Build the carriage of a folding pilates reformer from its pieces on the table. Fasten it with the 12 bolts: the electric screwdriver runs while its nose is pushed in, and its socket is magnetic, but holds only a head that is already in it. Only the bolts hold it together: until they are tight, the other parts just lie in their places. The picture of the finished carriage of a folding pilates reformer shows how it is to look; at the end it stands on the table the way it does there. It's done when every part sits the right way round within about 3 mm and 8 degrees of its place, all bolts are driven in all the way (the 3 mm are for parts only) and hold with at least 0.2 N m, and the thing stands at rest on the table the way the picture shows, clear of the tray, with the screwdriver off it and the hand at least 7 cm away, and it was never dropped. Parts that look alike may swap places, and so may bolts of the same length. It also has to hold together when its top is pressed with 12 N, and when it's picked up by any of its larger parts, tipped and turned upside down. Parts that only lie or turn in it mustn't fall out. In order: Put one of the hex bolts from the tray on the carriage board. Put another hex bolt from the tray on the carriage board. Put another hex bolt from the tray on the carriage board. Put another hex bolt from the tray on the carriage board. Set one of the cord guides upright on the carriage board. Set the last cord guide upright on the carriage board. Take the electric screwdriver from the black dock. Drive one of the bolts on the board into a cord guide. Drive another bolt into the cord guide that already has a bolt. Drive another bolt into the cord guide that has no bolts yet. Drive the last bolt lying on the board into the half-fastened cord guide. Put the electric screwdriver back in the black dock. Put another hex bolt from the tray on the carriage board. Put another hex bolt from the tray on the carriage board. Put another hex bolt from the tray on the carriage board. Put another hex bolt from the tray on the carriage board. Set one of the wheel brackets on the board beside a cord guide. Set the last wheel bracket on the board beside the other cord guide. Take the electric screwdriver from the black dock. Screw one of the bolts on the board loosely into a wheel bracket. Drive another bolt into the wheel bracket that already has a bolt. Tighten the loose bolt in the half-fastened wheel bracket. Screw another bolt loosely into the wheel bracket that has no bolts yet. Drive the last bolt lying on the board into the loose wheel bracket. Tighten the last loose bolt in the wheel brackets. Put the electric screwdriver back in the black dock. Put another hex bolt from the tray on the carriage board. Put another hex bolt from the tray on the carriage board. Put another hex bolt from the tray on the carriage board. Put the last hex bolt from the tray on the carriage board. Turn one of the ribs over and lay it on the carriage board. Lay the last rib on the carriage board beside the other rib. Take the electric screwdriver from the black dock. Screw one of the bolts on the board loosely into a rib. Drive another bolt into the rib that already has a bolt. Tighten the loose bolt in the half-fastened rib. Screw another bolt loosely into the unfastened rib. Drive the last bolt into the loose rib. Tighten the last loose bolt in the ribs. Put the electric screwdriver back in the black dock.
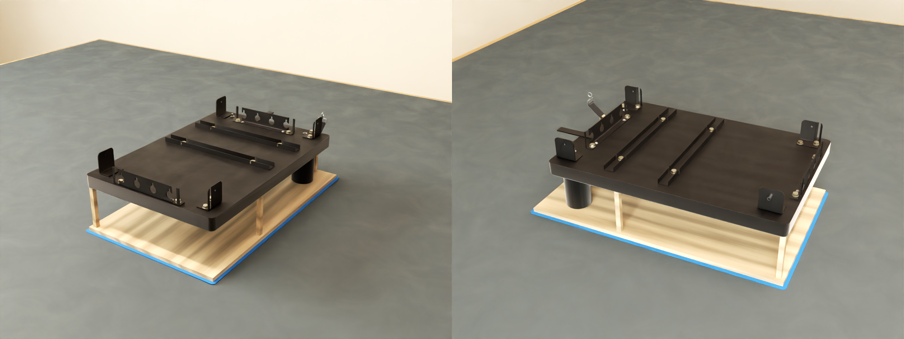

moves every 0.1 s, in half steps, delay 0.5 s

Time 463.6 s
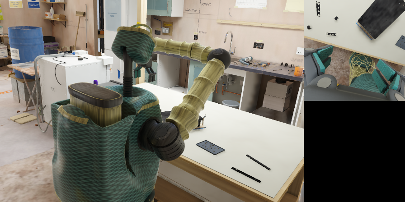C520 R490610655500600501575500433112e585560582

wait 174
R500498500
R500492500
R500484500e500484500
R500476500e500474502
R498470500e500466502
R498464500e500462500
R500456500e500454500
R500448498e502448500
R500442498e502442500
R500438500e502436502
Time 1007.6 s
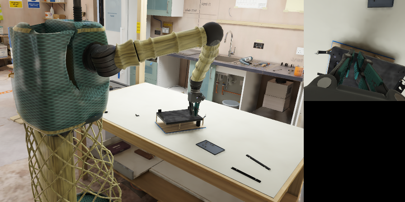C520 R575668668502600497407500463013e571529582

R506504486498494498500
R510508466494488496500
R515512444490480494500
R521516426488474494500
R525518416486470492500
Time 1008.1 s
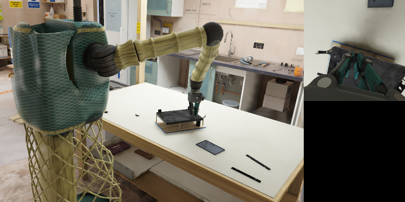C520 R575668668502600497407500462013e572529581

R527520410486466490500
R525520412486466488500
R525520412484466486500
R525520414484466484500
R525522416486468482500
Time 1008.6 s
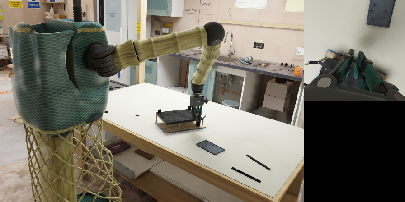C520 R580672651509599489417501444013e572528575

R523524416486468482500
R521524424488470482500
R517524438490476484500
R513520460494486490500
R508516480496492494500
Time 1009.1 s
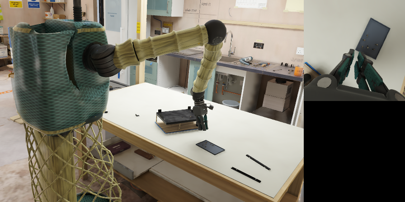C520 R587678627526595481439501420013e572525569

R504510492
hold
hold
hold
hold
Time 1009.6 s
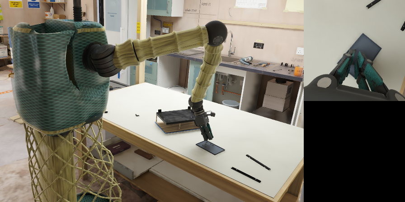C520 R591684612540589480456500410013e572527567

hold
hold
hold
hold
hold
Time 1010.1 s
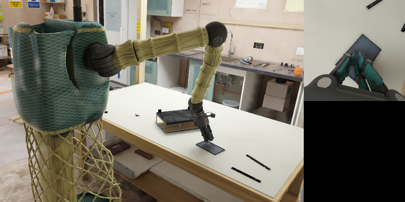C520 R591685612541589480456500410013e572527567

hold
hold
R498500502498500496500
R496504502496502492500
R496508502494502488500
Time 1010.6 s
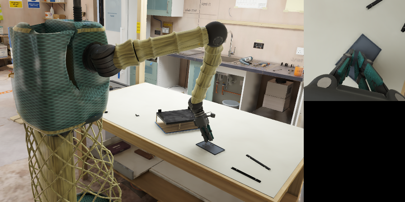C520 R591685612541589480456500410013e572527567

R494510502492502482500
R494512500492502482500
R496514502494502486500
R498512500496502492500
R500510500
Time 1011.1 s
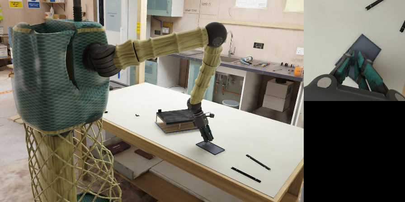C520 R591686612545586477455500411013e573529571

R498508500
R498504500
hold
hold
hold
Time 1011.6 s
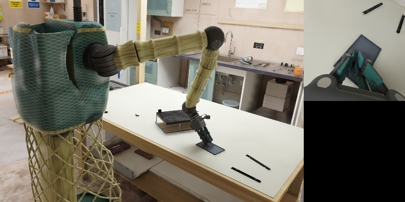C520 R590690612553580472454500411013e573534580

hold
hold
hold
hold
hold
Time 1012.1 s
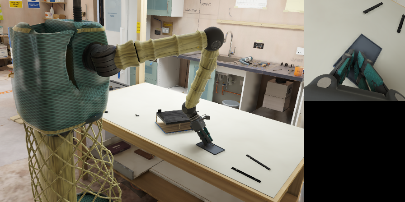C520 R590690612553580472454500411013e573534580

R498502502
hold
hold
R498502502500500500494
hold
